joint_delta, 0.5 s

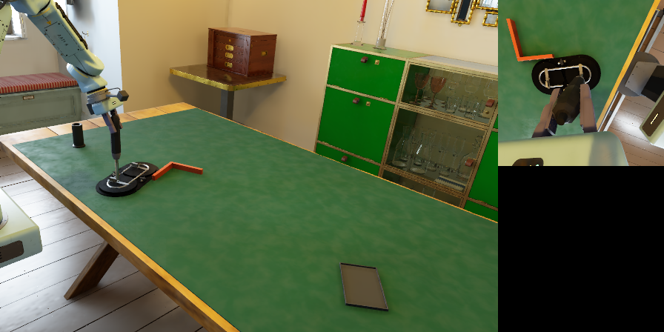R joints -15 19 4 122 -51 48 -85, 481 58 211, 19 -34 -92, -86 -50 1, 28. Torso joints 492. Base. Camera -91 -993 640, 69 59 -42, 68 -73 8

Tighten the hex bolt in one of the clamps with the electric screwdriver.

R498505499501497494508472 B500500500
